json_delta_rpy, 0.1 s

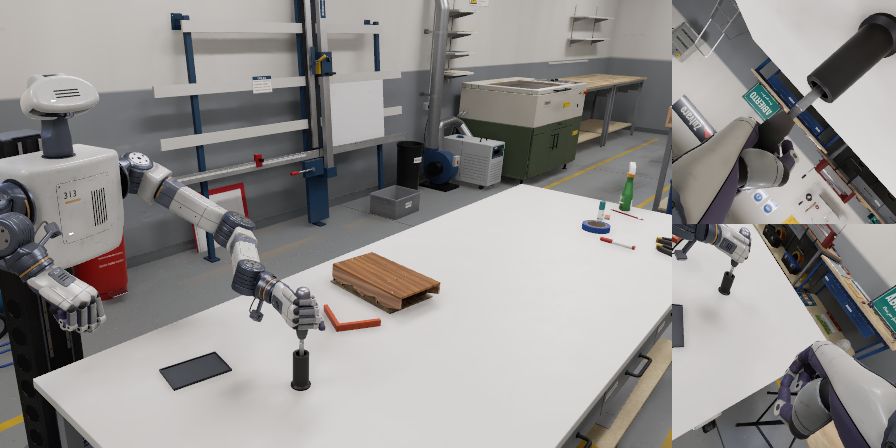R 501 -341 257, 0 0 -100, 94 34 0, 0, tips 18 41 106, 19 53 108, 7 43 70, -10 41 62, -22 40 56. L 798 81 179, 85 51 -9, -49 85 20, 0, tips 35 -64 103, 20 -39 66, 5 -38 66, -9 -32 64, -22 -30 63. Base. Camera 1342 -971 815, -43 84 -33, 89 46 3

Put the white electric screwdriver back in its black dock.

{"left": {"position": {"x": -0.5, "y": -0.2, "z": -6.7}, "little": {"little_x": -0.2, "little_y": -0.2, "little_z": -1.1}}}
